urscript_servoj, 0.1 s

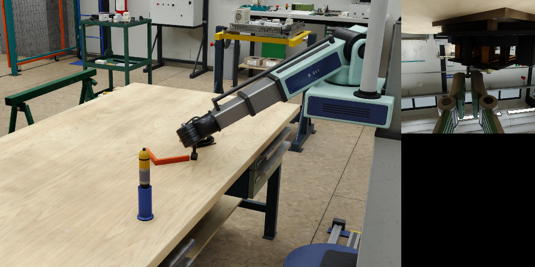R joints -41 64 103 103 -63 -110 -58, 544 173 832, 18 -95 -24, 98 20 -3, 6. Torso joints 685. Base. Camera -200 1900 1488, 38 -86 -34, -91 -41 2
servoj([-0.7135, 1.1202, 0.103, 0.103, -1.1047, -1.9151, -1.0062])
rq_move(239)
set_torso([0.685])
set_base([0.000, 0.000, 0.0000])

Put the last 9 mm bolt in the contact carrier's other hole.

servoj([-0.7120, 1.1212, 0.104, 0.104, -1.1026, -1.9255, -1.0152])
rq_move(255)
